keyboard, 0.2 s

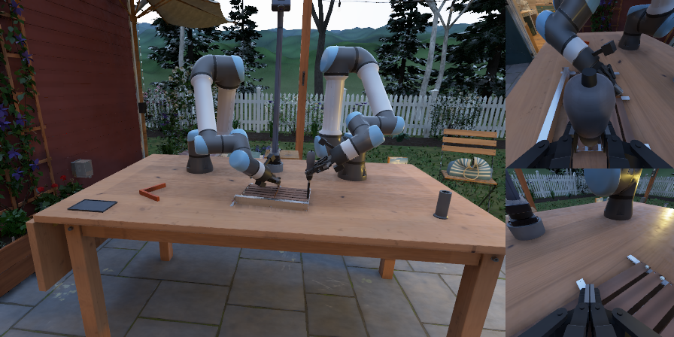R 114 424 1230, 60 52 61, 72 -1 -69, 0. L 244 334 1112, -80 57 20, 24 0 97, 29. Camera 470, 0 28 96, 100 -1 0

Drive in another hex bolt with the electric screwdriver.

L> x29
